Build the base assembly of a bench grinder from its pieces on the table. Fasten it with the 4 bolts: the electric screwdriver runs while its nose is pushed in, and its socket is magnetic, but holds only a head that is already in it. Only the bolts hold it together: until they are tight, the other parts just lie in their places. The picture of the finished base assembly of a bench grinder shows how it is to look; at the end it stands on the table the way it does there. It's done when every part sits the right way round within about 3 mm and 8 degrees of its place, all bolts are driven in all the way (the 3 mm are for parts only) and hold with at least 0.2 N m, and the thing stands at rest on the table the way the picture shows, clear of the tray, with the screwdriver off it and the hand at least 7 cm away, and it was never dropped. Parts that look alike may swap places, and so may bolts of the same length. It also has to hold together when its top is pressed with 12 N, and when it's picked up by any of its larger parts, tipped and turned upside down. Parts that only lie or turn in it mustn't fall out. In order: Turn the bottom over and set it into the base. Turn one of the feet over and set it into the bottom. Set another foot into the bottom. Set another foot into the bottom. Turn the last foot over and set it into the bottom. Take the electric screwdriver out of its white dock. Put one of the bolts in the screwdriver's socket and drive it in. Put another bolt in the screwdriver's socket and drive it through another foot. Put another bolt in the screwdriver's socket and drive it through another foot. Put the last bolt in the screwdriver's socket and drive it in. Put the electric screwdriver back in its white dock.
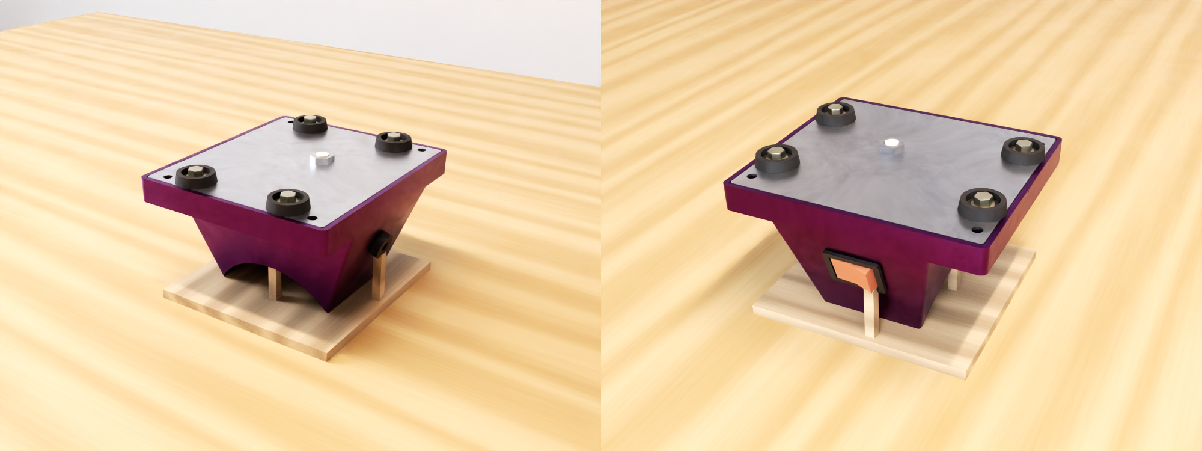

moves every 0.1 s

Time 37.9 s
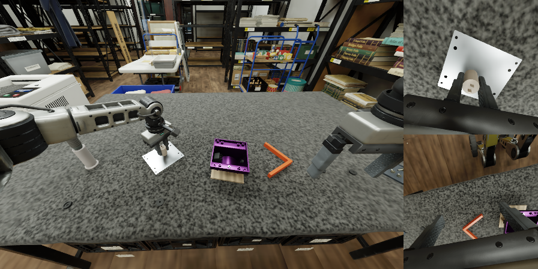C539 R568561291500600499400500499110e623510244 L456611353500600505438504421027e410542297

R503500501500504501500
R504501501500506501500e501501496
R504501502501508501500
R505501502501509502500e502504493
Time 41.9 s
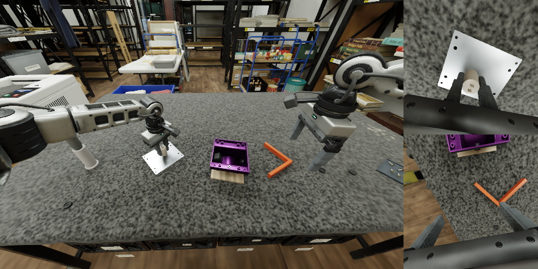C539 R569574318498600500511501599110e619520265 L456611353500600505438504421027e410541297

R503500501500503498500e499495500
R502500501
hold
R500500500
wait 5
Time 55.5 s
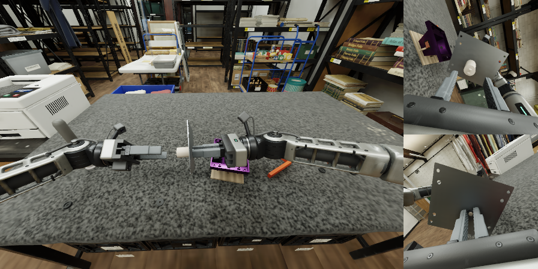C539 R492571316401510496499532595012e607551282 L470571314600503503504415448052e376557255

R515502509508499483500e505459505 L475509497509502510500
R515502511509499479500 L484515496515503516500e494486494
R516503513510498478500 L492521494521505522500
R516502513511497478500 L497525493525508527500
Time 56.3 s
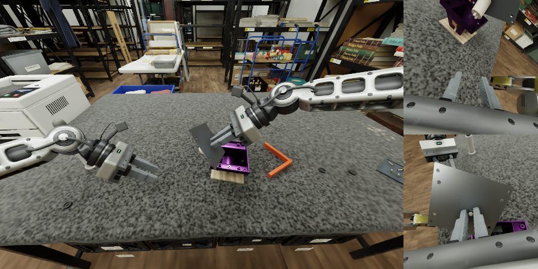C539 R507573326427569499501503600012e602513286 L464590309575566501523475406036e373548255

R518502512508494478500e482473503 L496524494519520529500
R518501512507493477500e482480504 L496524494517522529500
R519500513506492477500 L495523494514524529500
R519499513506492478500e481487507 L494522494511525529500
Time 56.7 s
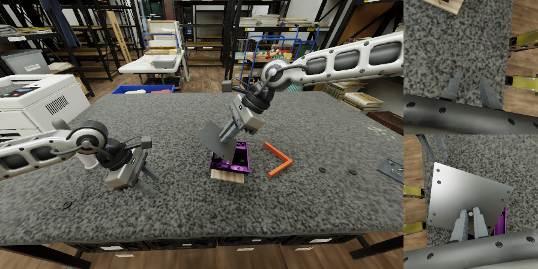C539 R514574331452588500490495599012e593503288 L462599306545589500498501400036e378548266

R519500513505492478500 L495521493509526528500
R519501513504492477500e478492509 L496520494506525526500
R518501513503491478500 L496515496504521521500
R517502511502492480500 L497510497502515515500e518497520
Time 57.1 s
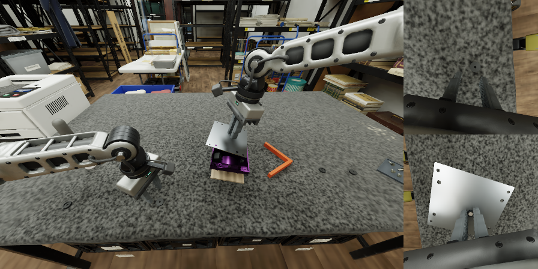C539 R523574337488599502474495596012e584499291 L460608304506600500459503409036e388549279

R514506509502493483500e481498508 L499505497501509509500
R510512506501495487500e489508509 L500502499500504504500
R505519503500497493500 L500501500
R501522501
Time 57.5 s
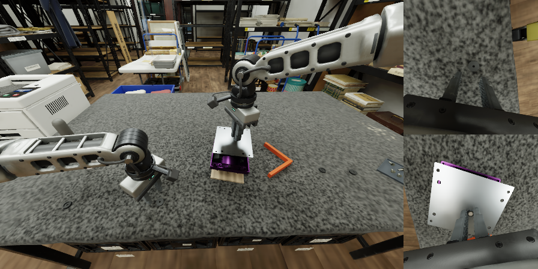C539 R527581340504600503467499595012e578501295 L460609304500600500454500411036e391548283

R501524499
R501523499500500500500
R501518500e502513505
R500512500
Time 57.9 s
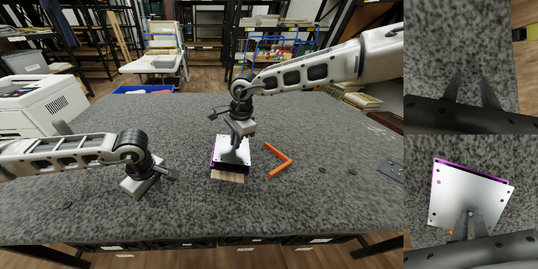C539 R527590340504600502467499595012e578506298 L460609303500600500454500411036e391548283

R500507500e504510503
R500504500
hold
hold
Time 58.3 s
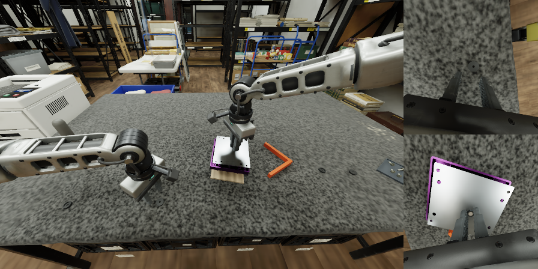C539 R527592340504600503467499595012e579509299 L460609303500600500454500411036e391548283

R500499500
hold
hold
hold
hold
R500499500
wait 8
R499500499
R499501498501500499500
R499503498
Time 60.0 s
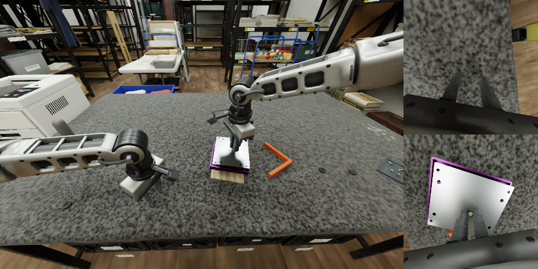C539 R527592339505600503467498595012e578509299 L460609303500600500454500411036e391548283

R499503498
R499503498
R500503499
R500502499
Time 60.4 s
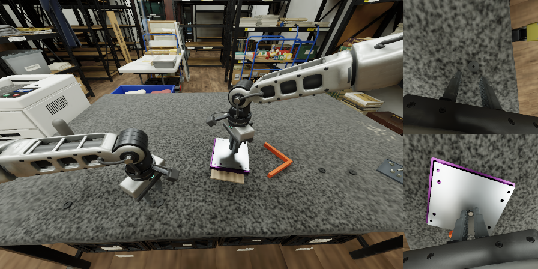C539 R527594339504600503467498595012e578509299 L460609303500600500454500411036e391548283

R499501499
R498500499
R498499499
R498499499
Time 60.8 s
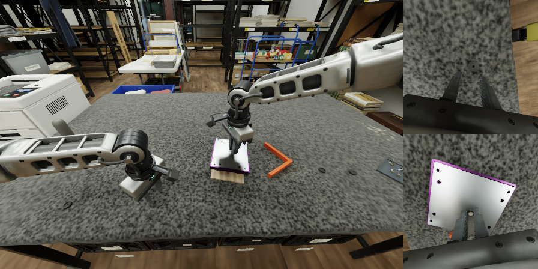C539 R526594338505600503467498595012e578509299 L460609303500600500454500411036e391548282

hold
R499501499499500501500
R499502499499500502500
R500502499499500502500
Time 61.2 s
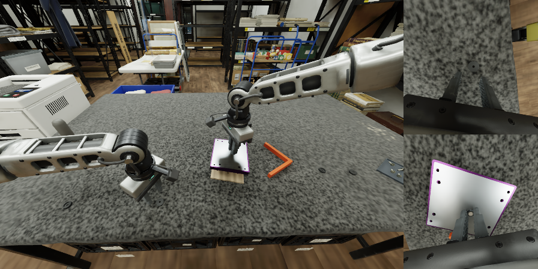C539 R526595338503600503467499594012e578510299 L460609303500600500454500411036e391548282

hold
hold
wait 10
R500500499500500500524
hold
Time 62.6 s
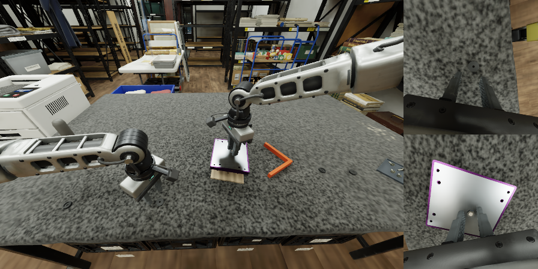C539 R526595338502600502467498594036e578510299 L460609304500600500454500411036e391548283

hold
hold
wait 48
R500499500 L502502498
R500497500 L505505496
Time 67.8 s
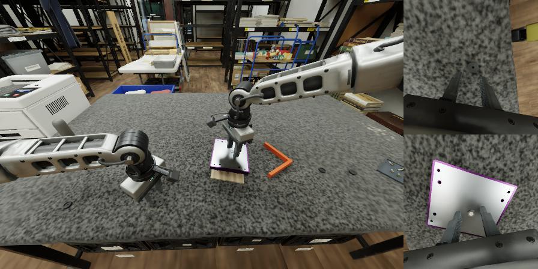C539 R526594338502600502467499594036e579510299 L461609303500600500454500411036e391548283

R499494500 L508509495
R499490500 L508512495
R499488500 L506512496
R500488500 L504510498
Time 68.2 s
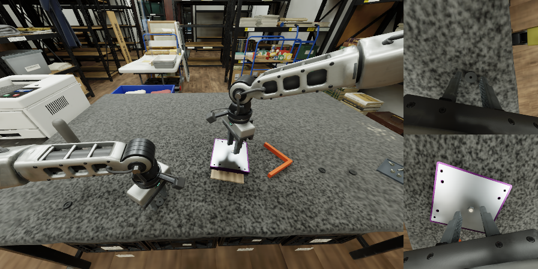C539 R526590338502600502467499594036e579508298 L464614301500600500454500411036e394551284

R500491500 L502507500
R500494501 L500503500
R500497501
hold
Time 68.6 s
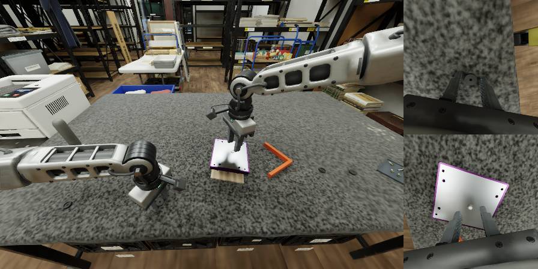C539 R526588338502600502467499594036e579507298 L464615301500600500454500411036e394552284

L500500500
L500500500500500500464
hold
hold
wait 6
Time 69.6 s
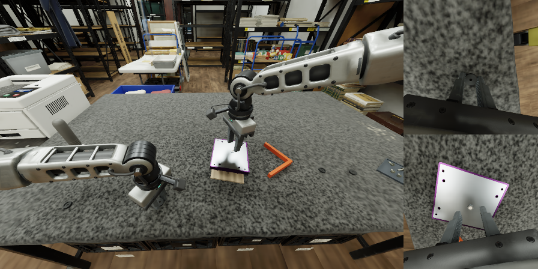C539 R526588338502600502467499594036e579507298 L464615301500600500454500411022e394552284

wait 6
R500500499
R498498497500500504500 L500499500
R496497495500500509500 L500497501
R492495491499499518500 L502493501500498499500
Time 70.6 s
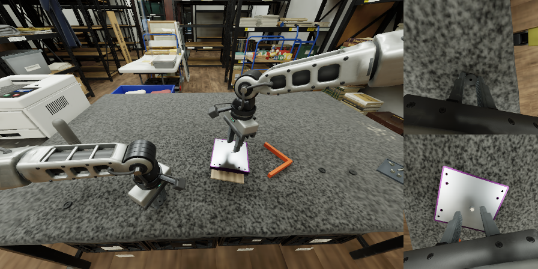C539 R524587337493600502467495594036e582508297 L464614301500600500454500411022e394552284

R487493487499499527500 L503489501500495496500
R484490484499499534500 L507485502499490491500
R482488481498499538503 L511482504498484485500
R482486480498499540500 L516481506496478479500
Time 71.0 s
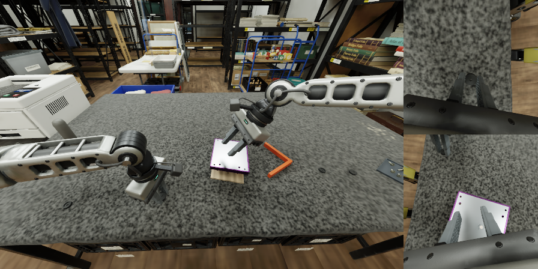C539 R517582329444583500472481594039e601519288 L468608303517598500472505404022e391551281

R483485479499499541495 L520479507493474475500
R484483480499499541500 L521477509491473474500
R485483482499499540500 L521477510488473474500
R486483483499499538500e511543480 L520477509485474473500
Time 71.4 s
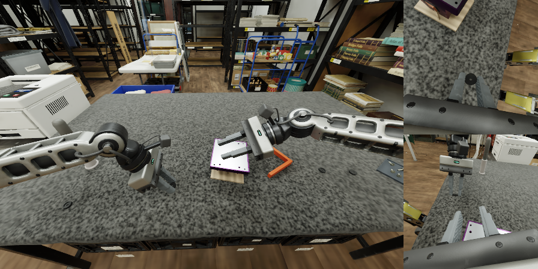C539 R510575321407537498486469594034e614539276 L477598306554584500513492401022e384553273

R487484484500499535500 L519477509484476472500e490505483
R485487487500499528500 L519476509481478473500
R483491490500500520500 L519475510479481473500
R482496494499500511500 L519475509477483473500
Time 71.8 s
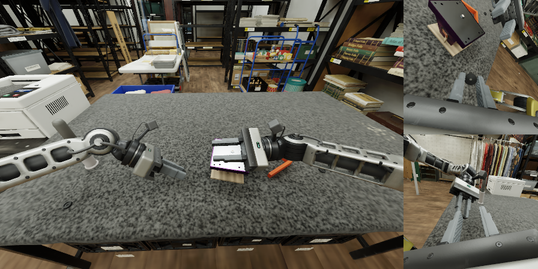C539 R504570316400502498497466594034e614553272 L485587310583556501532454417022e382556268

R483498497 L518475508476485473500
R488499499500499501500 L518474507474488472500
R493500500 L517474507473491473500
R497501500 L515477507476493476500
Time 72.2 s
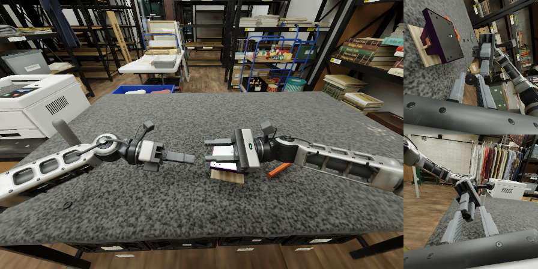C539 R499570316400500497497466594034e611556275 L493576314598519501517416448022e384565265

L512480506480496480500
L508486504486498485500
R500500500 L505492502491499491500
L502496501496499496500
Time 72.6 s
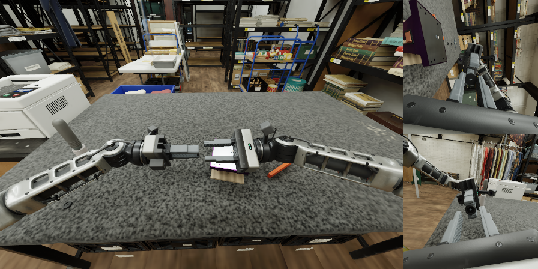C539 R499570316400500497497466594034e611556275 L496570315600501503501406466022e388572265

hold
L500500500
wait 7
R499500500
R497500500
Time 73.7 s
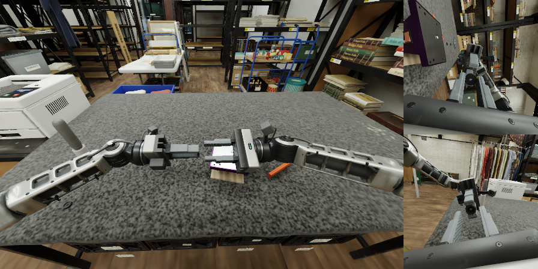C539 R499570316400500497497466594034e611556275 L496570316600500503501406466022e388572265

R495501500
R493501500
R492500500
R493500500
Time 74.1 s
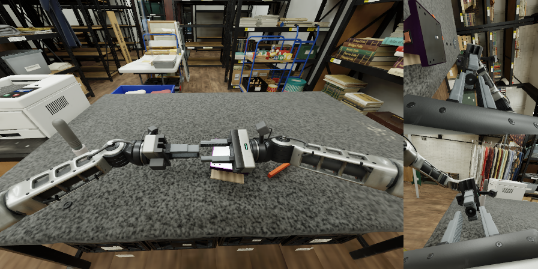C539 R496570316400500497497466594034e609557276 L496570316600500503501406466022e388572264

R494500499
R496501500
R497501500
hold
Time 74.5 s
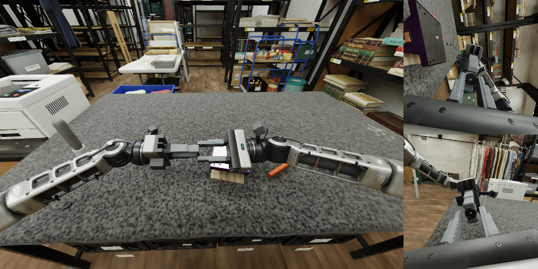C539 R494571315400500497497466594034e608558277 L496570316600500503501406466022e388572264

R500500500
R501500500500500500466
hold
hold
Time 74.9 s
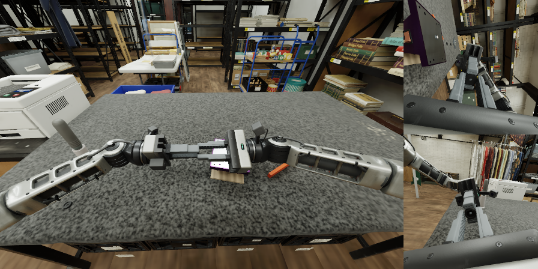C539 R495571315400500497497466594023e608558277 L496570315600500503501406466022e388572265

hold
hold
hold
hold
hold
hold
hold
hold
L500500500500500500515
L500500500500500500513
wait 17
